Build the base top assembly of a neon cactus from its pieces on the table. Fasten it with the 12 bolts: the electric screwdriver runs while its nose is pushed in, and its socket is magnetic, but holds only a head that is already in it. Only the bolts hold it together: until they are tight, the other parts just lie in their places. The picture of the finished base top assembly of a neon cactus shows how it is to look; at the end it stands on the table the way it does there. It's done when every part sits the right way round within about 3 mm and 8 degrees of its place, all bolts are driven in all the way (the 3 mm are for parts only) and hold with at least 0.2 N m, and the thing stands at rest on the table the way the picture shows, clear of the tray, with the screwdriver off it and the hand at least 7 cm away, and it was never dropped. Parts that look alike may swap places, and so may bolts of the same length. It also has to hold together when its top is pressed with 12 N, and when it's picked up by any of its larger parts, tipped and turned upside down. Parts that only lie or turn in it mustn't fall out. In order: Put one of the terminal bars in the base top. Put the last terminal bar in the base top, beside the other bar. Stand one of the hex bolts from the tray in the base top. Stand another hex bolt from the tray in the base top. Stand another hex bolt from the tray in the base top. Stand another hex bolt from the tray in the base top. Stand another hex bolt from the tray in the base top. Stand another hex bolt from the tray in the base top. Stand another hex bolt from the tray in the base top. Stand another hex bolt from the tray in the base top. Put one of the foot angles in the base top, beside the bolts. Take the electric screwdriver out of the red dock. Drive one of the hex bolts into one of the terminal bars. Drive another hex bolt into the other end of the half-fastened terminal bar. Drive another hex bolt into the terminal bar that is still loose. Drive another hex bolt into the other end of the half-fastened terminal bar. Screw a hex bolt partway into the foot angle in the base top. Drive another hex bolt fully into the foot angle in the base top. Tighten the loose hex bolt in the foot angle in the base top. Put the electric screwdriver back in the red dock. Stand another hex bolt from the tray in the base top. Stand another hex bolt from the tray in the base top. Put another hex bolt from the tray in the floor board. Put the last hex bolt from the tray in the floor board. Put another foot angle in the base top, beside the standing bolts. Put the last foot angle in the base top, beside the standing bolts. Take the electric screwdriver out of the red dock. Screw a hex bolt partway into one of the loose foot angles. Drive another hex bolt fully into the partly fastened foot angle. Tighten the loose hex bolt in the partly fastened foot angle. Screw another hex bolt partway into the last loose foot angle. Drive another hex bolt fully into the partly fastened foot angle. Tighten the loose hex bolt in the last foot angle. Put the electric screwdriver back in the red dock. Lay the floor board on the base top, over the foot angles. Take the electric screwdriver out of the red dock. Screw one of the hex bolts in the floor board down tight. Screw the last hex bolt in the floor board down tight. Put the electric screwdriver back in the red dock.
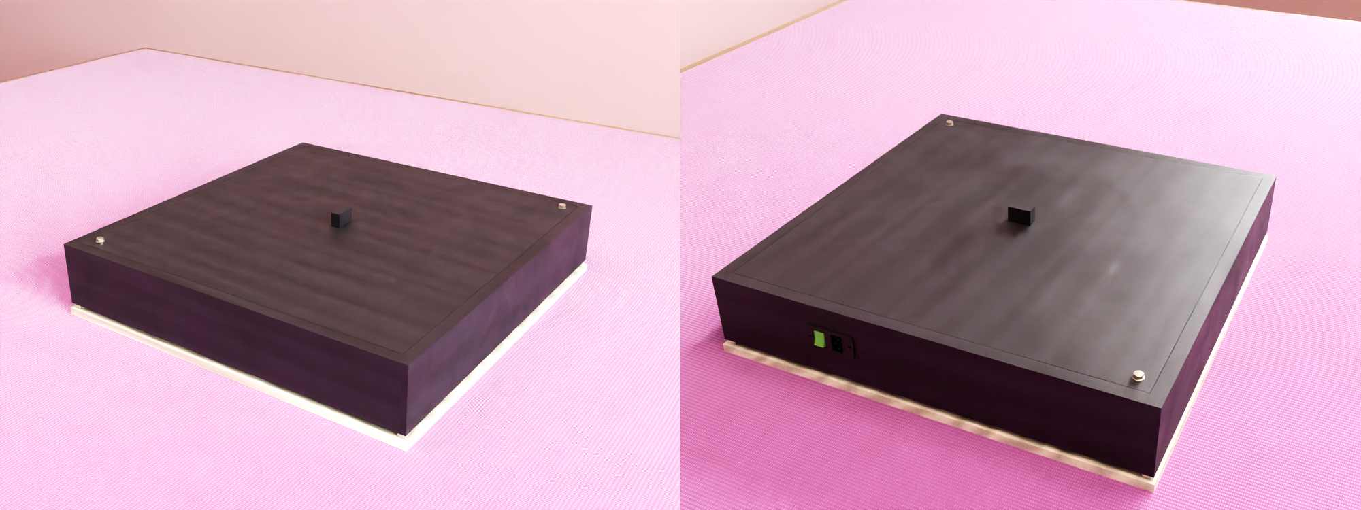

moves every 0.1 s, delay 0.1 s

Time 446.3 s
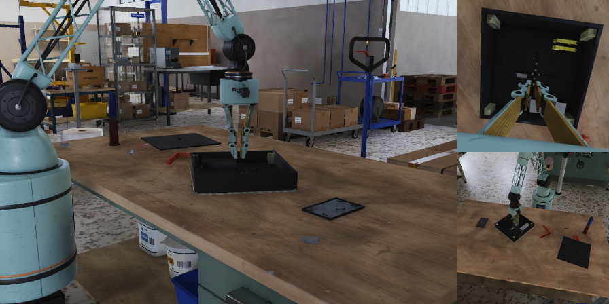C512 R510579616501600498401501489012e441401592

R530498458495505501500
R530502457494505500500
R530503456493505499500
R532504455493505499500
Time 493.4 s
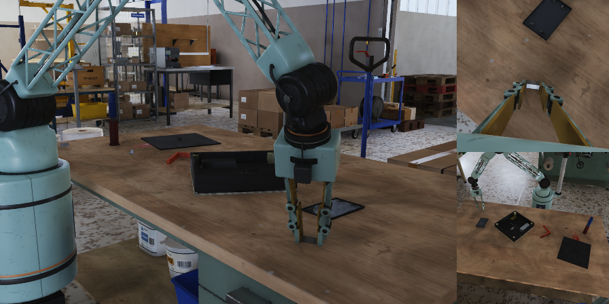C512 R544597483511595530594500465035e463433500

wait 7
R501499500499500501500
R501493501496500502500
R501490503492500503500
R501493504486500505500
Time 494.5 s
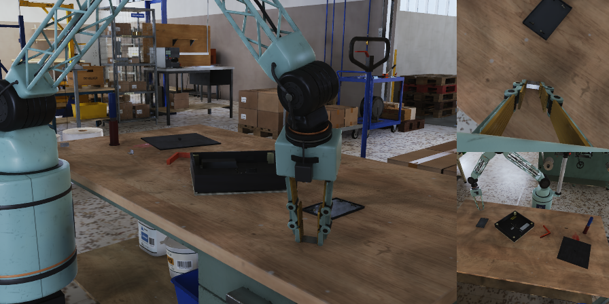C512 R544596483509596527594501465035e463430503

R502499505482500507500
R503500505481500508500
R503500505480500508500
R502501505480499508500
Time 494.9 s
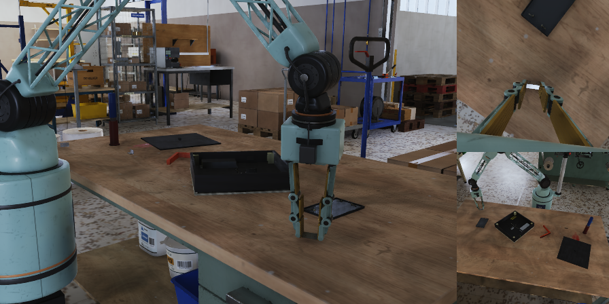C512 R545595485501600504593501465035e467428517

R502500506480499507500
R502500505480500507500
R502501505480500507500
R503501505480500508500
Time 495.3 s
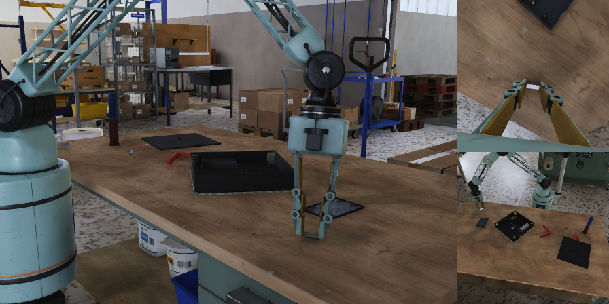C512 R546595487491597478594501465035e473430530

R502500506480500508500
R502500506480500507500
R503499505480499507500
R503499505480499507500
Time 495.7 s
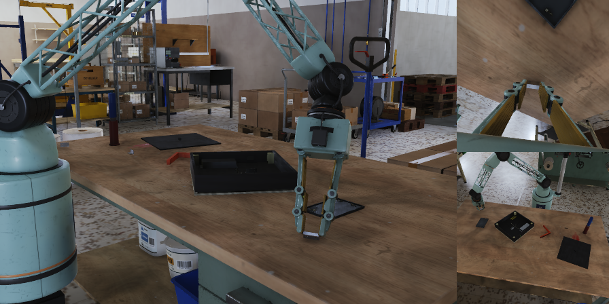C512 R547595489482587454593501464035e482437543

R503500505480500507500
R503500505480500507500
R502501505480500508500
R502500505480500508500
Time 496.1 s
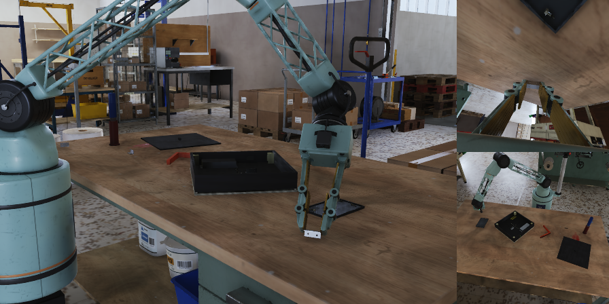C512 R548594491474570433593500464035e492449554

R501500506480499507500
R501500505482499506500
R501503504485499505500
R501507502490500504500
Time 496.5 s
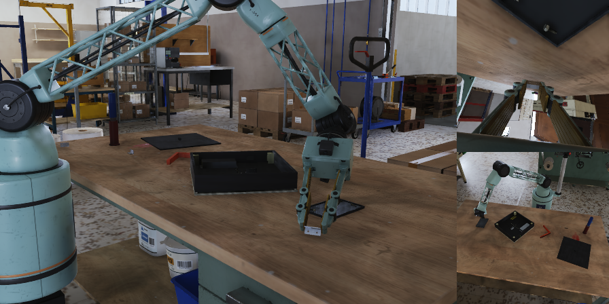C512 R548594493469549418594500465035e500463563

R500510502
R500509501498500501500
R500506500
hold
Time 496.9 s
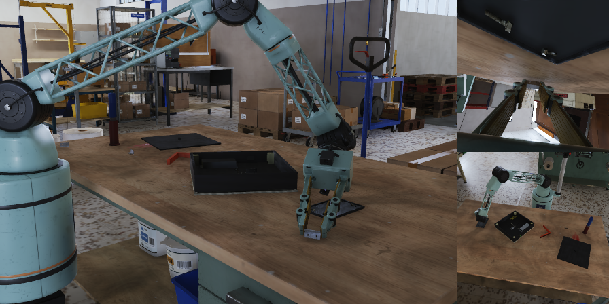C512 R549598494468542415593500464035e503470564

hold
hold
hold
hold
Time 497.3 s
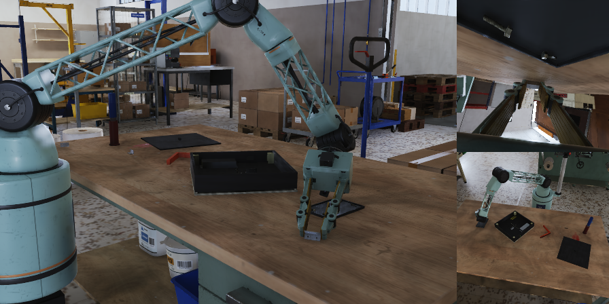C512 R548598494468542415594500465035e503469564

hold
hold
R500501500
hold
hold
R500501500
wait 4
R500501500500500500515
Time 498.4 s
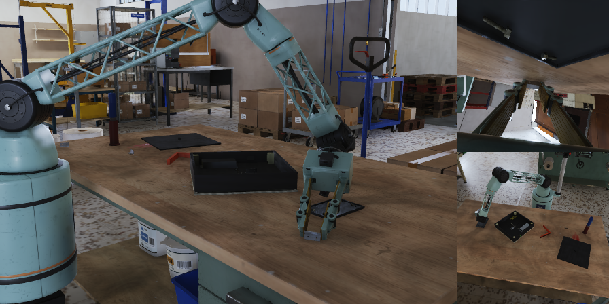C512 R548598494468542415593500465035e503470564

R500501500500500500511
hold
hold
hold
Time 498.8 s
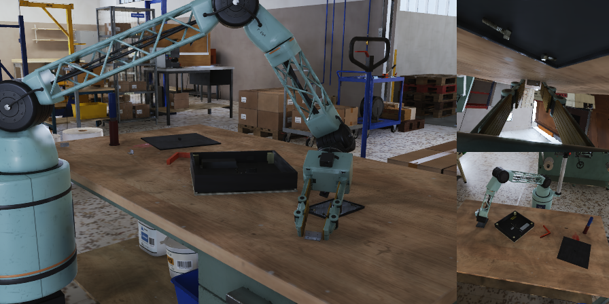C512 R549598494468542415594500465046e503470565

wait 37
R500496500
R500490500
R500484500
R501481500501500500466
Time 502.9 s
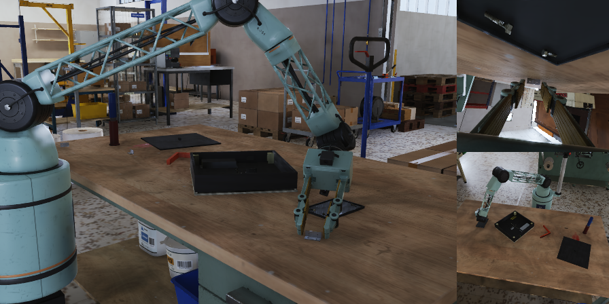C512 R548596494468542415594500465047e502467564

R501483499503504499500
R501489499506510497500
R501494498508514496500
R500496498509515495500
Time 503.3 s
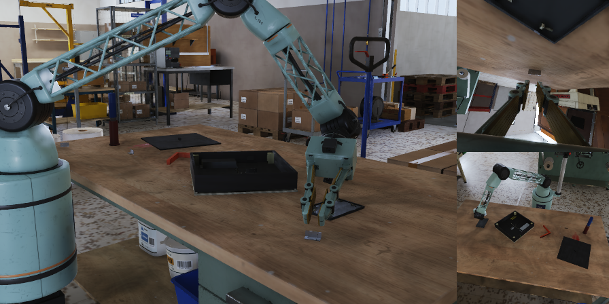C512 R549590494462548421590500457013e500463560

R501498498510515495500
R502499498510516494500
R502499499509516493500
R501500498508516493500
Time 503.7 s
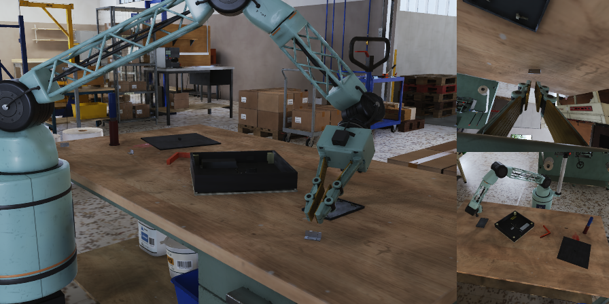C512 R549589493451561439578500437013e499462551

R501500498508515492500
R501500498508515492500
R501499499508515491500
R502500498507516491500
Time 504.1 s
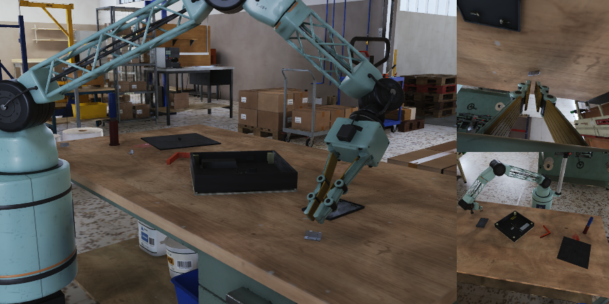C512 R550588492447573457562500422013e497460541

R501499498507516491500
R502500499507515490500
R502499498506515489500
R502499498505516489500
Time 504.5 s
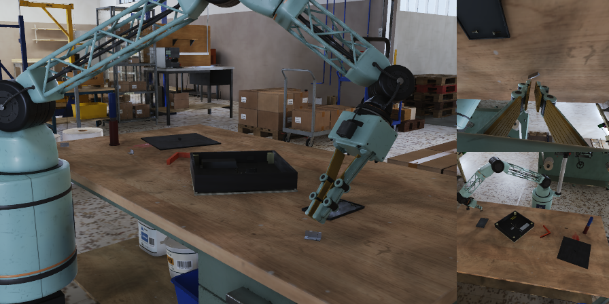C512 R551588492450583476543500410013e493456532

R501499498505516489500
R501499499504515489500
R501499498503515489500
R502499498503515488500
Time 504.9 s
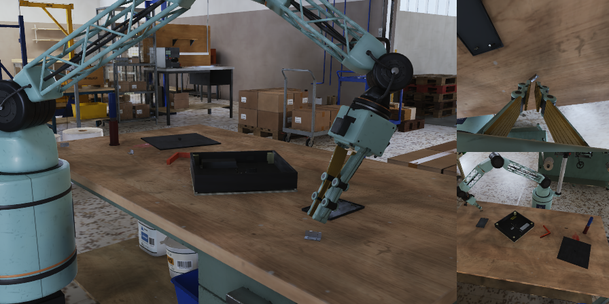C512 R551588491460591490522499402013e487449526

R502498497503515488500
R501498498502515488500
R502500498501515488500
R501499498500515488500
